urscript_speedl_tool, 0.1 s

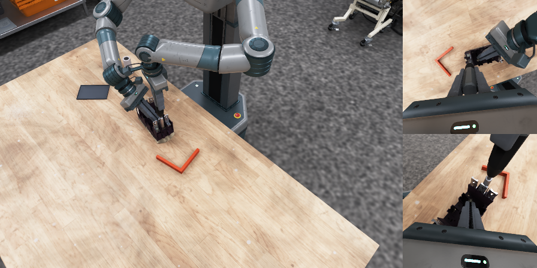R -198 1020 820, 57 79 -24, -40 0 -92, 5. L -164 863 774, 1 100 1, -49 0 87, 29. Base. Camera 1083, 0 81 59, 100 0 0

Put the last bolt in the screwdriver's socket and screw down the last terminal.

speedl(in_tool([0.000, 0.000, 0.000, 0.00, 0.00, 0.00]), a=5) # right
rq_move(255) # right
speedl(in_tool([-0.002, 0.001, -0.005, 0.00, 0.00, 0.00]), a=5) # left
rq_move(255) # left
set_base([0.000, 0.000, 0.00])
